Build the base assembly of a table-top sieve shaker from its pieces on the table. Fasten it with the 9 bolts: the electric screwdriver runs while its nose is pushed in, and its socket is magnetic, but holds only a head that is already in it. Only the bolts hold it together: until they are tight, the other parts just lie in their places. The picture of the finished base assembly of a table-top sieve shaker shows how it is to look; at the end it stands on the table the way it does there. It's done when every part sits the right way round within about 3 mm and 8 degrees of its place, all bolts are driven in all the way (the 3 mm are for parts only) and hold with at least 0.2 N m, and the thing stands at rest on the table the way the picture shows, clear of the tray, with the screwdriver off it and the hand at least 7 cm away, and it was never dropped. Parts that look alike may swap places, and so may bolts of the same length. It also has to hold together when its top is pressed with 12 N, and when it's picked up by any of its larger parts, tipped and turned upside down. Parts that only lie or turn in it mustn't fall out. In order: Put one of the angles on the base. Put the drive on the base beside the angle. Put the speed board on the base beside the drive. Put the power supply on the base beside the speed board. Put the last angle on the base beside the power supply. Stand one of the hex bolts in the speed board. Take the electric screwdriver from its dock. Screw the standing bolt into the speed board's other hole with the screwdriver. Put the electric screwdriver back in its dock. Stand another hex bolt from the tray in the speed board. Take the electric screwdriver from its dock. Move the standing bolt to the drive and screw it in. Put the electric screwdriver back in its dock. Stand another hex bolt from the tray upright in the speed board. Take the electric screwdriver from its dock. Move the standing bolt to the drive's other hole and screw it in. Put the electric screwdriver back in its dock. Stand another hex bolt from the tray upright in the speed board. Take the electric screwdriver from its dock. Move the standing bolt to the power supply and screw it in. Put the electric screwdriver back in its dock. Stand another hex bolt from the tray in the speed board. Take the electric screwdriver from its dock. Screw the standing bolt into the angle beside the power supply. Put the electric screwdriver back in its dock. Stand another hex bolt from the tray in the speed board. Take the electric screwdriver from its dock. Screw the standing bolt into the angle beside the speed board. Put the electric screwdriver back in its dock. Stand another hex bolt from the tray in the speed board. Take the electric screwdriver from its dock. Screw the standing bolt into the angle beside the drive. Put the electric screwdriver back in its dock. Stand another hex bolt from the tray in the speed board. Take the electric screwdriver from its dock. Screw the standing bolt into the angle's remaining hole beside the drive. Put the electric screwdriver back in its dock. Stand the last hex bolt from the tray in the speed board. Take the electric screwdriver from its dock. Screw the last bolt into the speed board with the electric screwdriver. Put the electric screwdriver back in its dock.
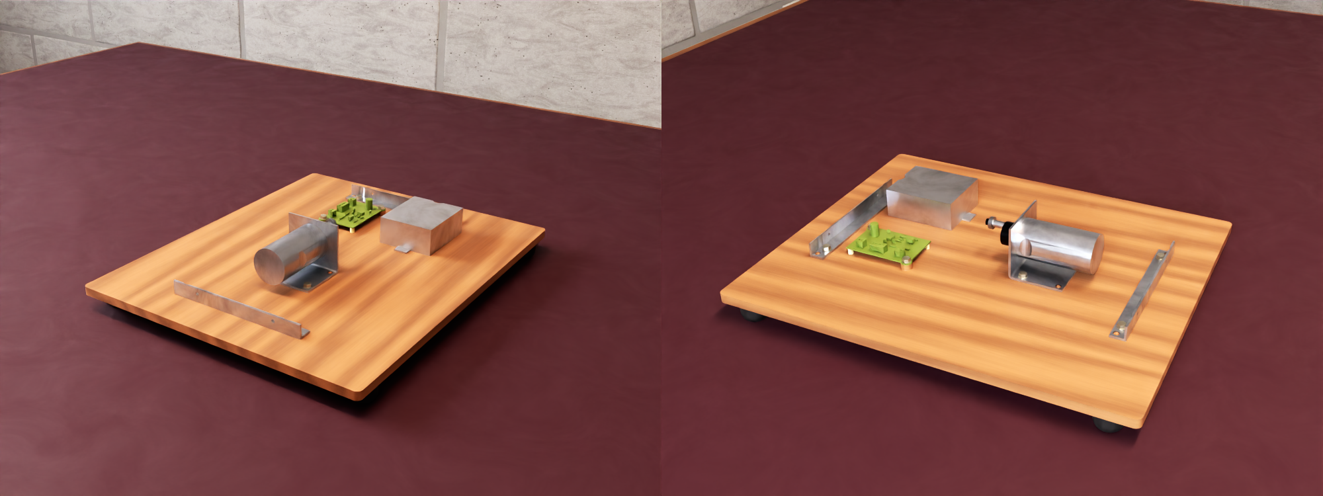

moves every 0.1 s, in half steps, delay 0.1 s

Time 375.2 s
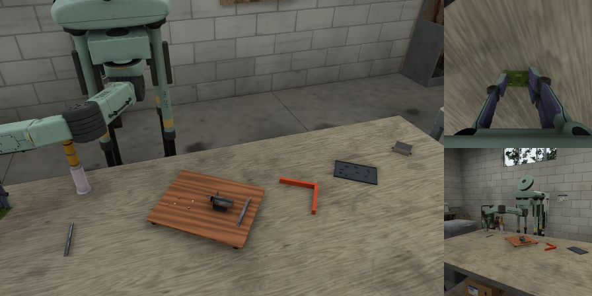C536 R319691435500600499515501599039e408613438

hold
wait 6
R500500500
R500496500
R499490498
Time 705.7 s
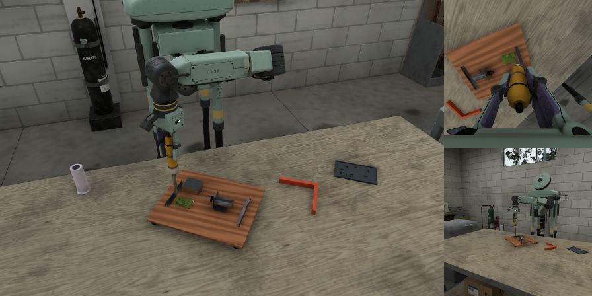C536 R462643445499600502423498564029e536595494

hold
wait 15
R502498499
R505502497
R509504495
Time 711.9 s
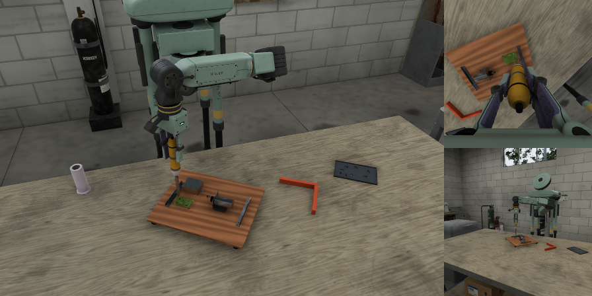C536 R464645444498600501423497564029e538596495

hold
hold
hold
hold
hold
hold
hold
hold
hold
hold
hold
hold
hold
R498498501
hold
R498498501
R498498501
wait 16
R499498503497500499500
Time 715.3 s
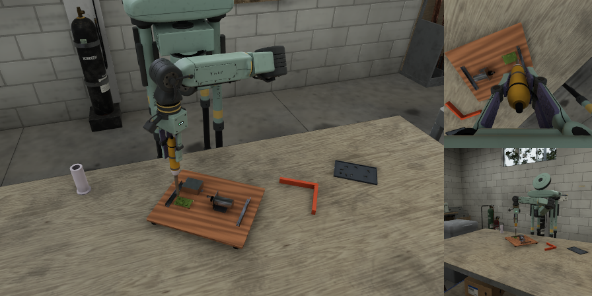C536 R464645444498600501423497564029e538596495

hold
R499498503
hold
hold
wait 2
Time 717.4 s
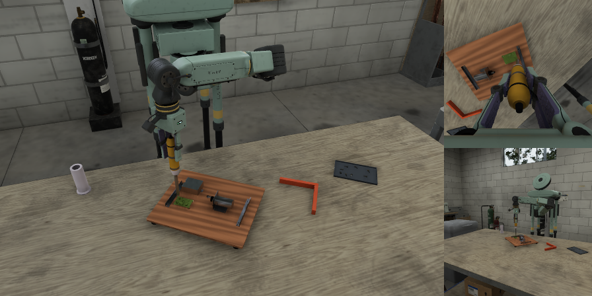C536 R463645445499600500423499564029e537595495

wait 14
R500500500
R500504500
hold
hold
hold
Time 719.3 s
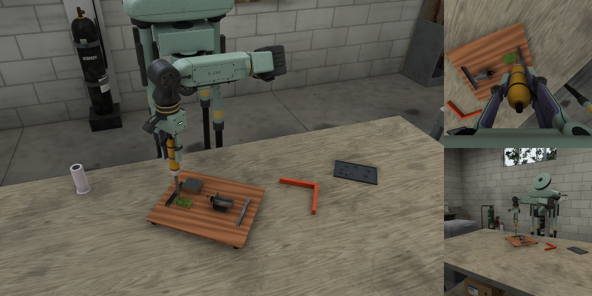C536 R463645445499600500423499564029e537595495

R501498502
hold
R503500501
R503498501
hold
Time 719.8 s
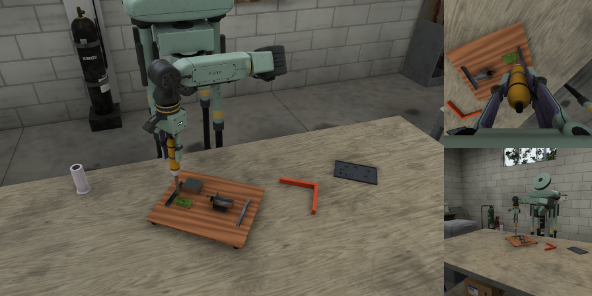C536 R464645445499600500423499564029e538595495

hold
hold
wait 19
R500500500
hold
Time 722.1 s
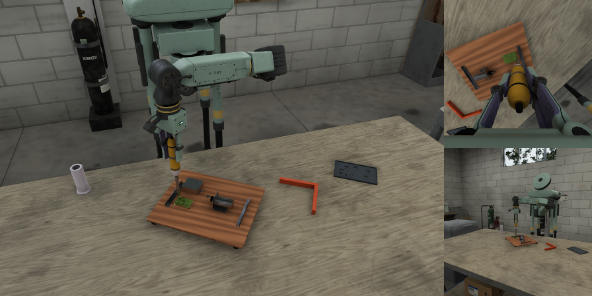C536 R464645445499600500423499564029e538595495

R498500501
hold
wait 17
R500496500
hold
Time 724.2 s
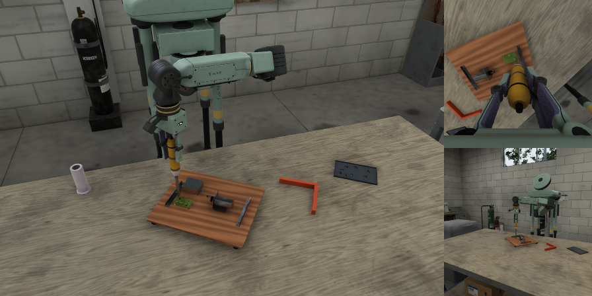C536 R464645445499600500423499564029e538595495

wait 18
R502496499
hold
R500498500
hold
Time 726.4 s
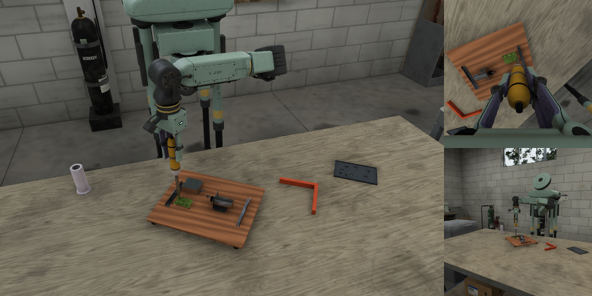C536 R464645445499600500423499564029e538595495

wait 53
R500500500
R500504500
R500506500
hold
hold
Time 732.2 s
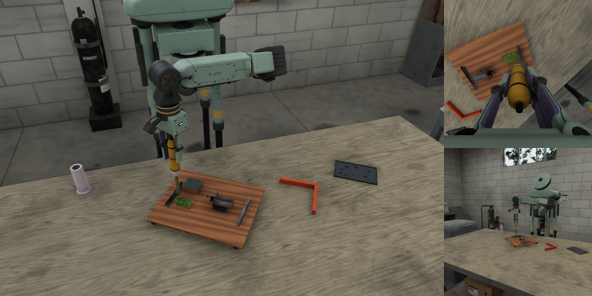C536 R464646445499600501423499564029e538596495

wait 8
R498494501
R500490500
R500486500
R502478499
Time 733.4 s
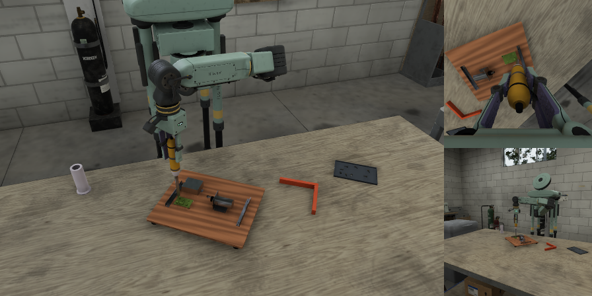C536 R464645445499600500423499564029e538595495

R503466494
R509460483
R516460472
R522472462503500501500
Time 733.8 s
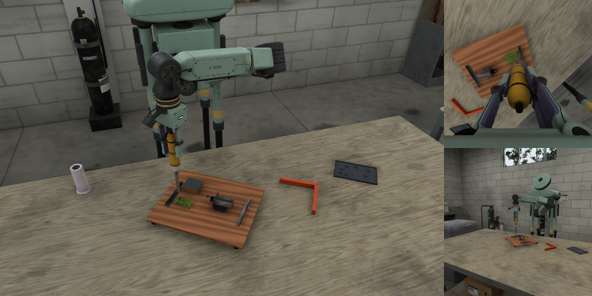C536 R465638442499600501423499564029e536593495

R527490455
R529512454
R523526464
R514530476
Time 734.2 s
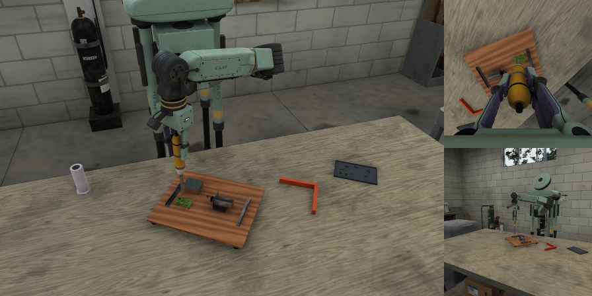C536 R471639432499600502423498564029e535595492

R506526490
R501518497
hold
hold
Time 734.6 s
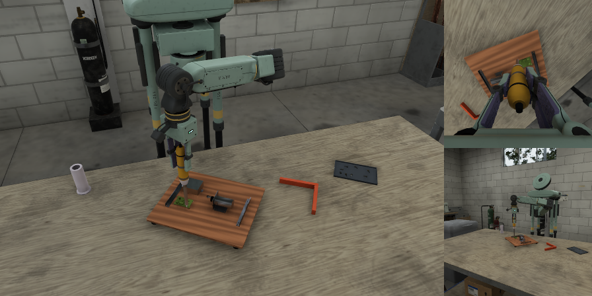C536 R472643430499600502423498564029e536597492

hold
hold
hold
hold
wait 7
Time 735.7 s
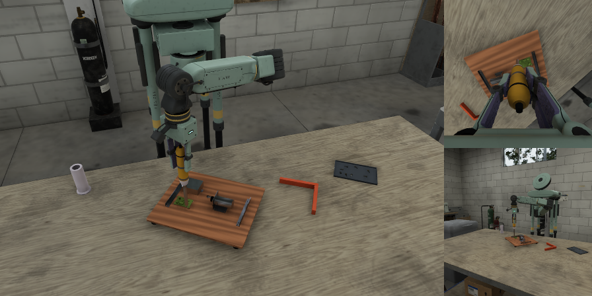C536 R472643430499600502423498564029e536597492

hold
hold
hold
hold
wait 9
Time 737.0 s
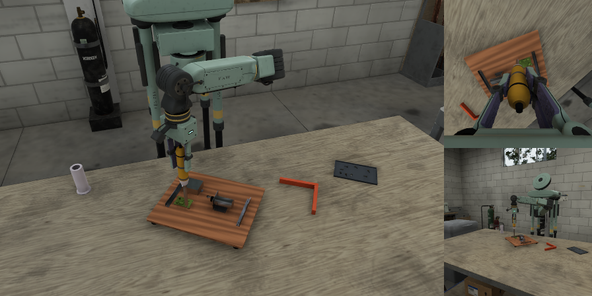C536 R472643430499600502423498564029e536597492

hold
hold
hold
hold
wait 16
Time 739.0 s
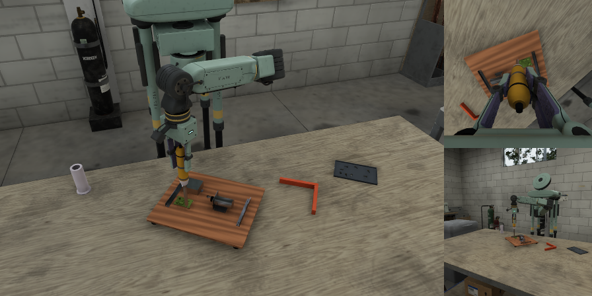C536 R472643430499600502423498564029e536597492

hold
hold
hold
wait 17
R502500503
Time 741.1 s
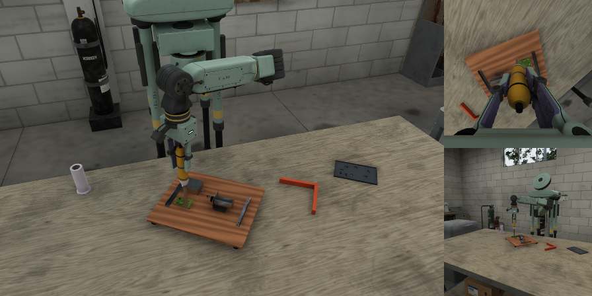C536 R472643430499600502423498564029e536597492

R504504511
R503506514
R500504509
R500502504
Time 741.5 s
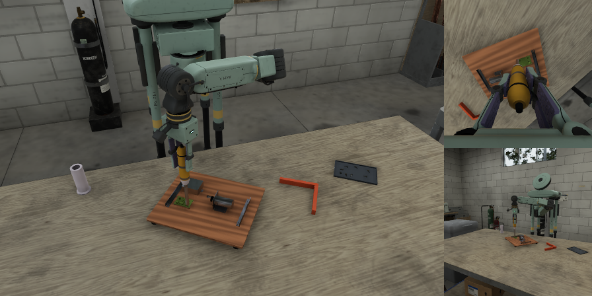C536 R472644433499600501423498564029e537597493

R501502502
hold
hold
hold
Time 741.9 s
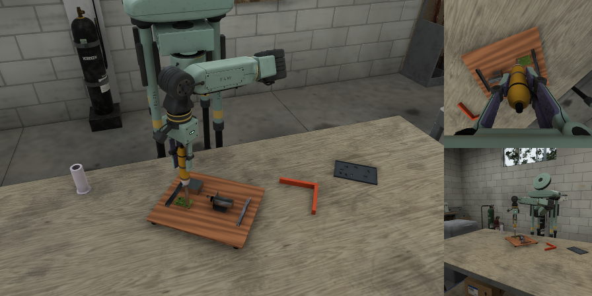C536 R472645433499600502423498564029e537598493

hold
hold
hold
hold
hold
hold
hold
hold
hold
hold
hold
hold
hold
hold
R502500499
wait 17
R500500500
R500502500
R500504500
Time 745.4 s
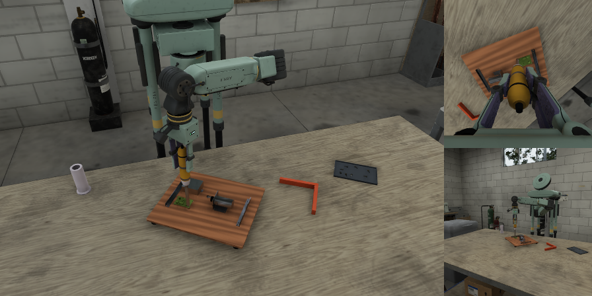C536 R472645433499600502423498564029e538598493

hold
hold
hold
R503496501
hold
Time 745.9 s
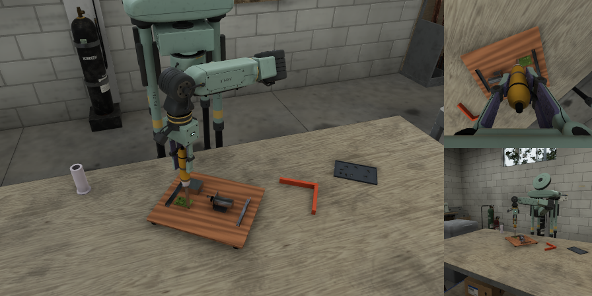C536 R473645433499600502423498564029e538598494

hold
hold
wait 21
R500500500
hold
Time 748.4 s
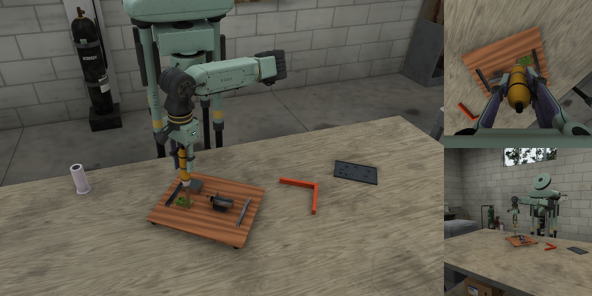C536 R473645433499600502423498564029e538598494

R500500500
hold
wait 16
R501500502
R501502502
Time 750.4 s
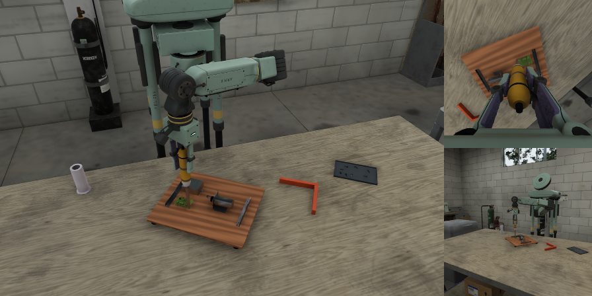C536 R473646433499600502423498564029e538598494

hold
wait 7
R500496500
R500494500
R499486498
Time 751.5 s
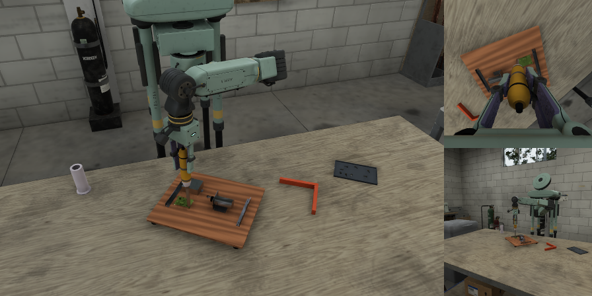C536 R473646433499600502423498564029e538598494

R497478499
R496468505
R491462512
R480462521
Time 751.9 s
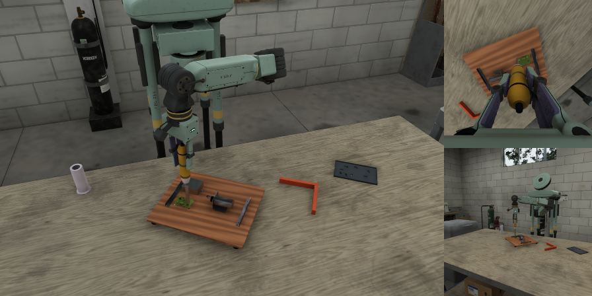C536 R472641433499600502423498564029e537595494

R471468530
R464486534
R462506535
R468524532e502510495
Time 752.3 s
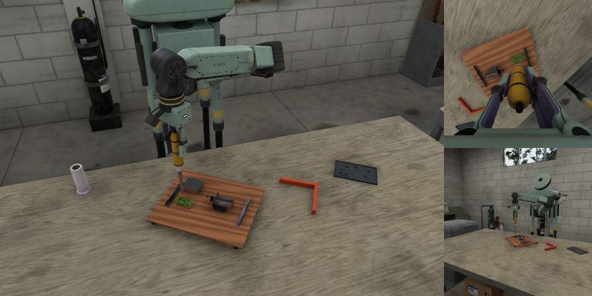C536 R466636440499600501423498564029e535592494

R480534525
R490532515
R498520508
R499508503
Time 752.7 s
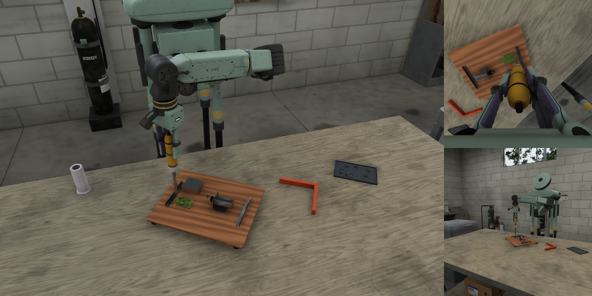C536 R462643445499600502423498564029e537595494

hold
hold
hold
hold
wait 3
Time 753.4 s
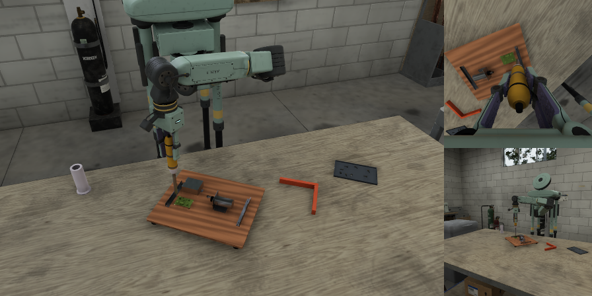C536 R462644445499600502423498564029e537595494

hold
hold
hold
hold
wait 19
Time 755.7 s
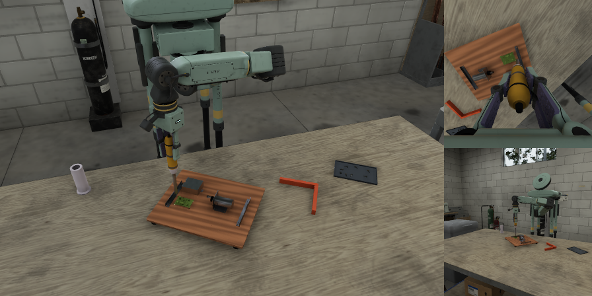C536 R462644445499600502423498564029e537595494

hold
hold
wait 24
R501496502
R500488500
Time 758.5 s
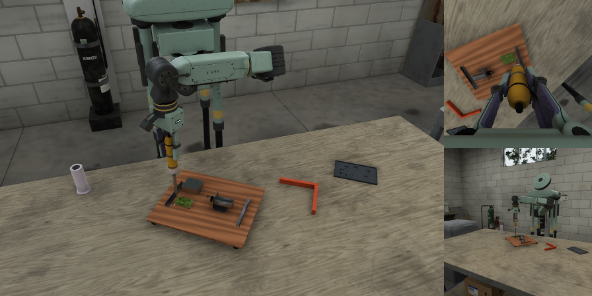C536 R462644445499600502423498564029e537595494

R503478498
R507468492
R516464479
R526468465
